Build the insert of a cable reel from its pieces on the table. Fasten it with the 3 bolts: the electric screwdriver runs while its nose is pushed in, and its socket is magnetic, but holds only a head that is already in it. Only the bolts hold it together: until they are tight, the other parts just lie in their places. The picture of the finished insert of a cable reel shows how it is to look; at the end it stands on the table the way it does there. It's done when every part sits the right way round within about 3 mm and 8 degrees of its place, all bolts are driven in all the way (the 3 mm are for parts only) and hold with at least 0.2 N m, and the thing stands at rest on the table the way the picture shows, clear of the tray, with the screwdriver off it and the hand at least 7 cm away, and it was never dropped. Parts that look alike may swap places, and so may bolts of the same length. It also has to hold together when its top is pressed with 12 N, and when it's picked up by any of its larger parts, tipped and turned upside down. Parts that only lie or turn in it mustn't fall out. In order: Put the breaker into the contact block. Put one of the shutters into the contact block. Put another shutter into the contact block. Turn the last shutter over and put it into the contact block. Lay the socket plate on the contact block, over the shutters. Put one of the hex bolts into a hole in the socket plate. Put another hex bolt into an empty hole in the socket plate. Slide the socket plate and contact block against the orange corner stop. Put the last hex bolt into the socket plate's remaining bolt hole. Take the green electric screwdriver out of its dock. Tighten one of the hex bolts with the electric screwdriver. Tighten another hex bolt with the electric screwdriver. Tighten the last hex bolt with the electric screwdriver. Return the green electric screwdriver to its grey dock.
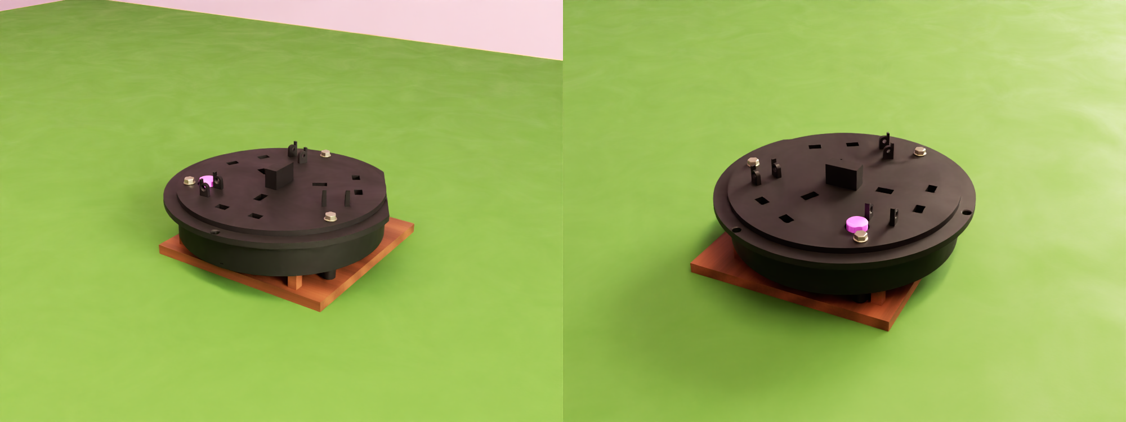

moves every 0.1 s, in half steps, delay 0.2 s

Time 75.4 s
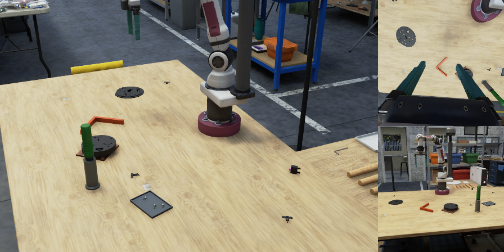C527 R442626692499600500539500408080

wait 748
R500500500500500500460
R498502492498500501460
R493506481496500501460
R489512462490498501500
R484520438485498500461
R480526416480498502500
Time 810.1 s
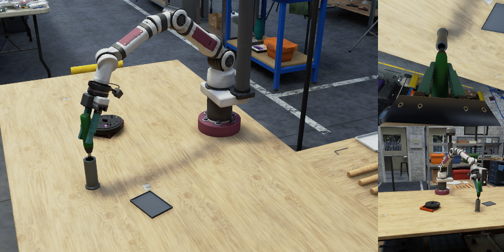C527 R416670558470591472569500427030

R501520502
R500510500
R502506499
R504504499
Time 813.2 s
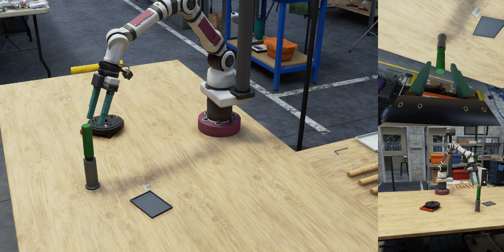C527 R423656566470591472569500427050

hold
hold
hold
hold
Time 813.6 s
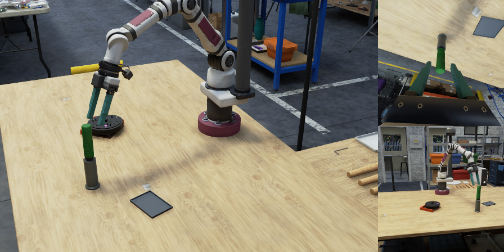C527 R423656566470591472569500427050

done
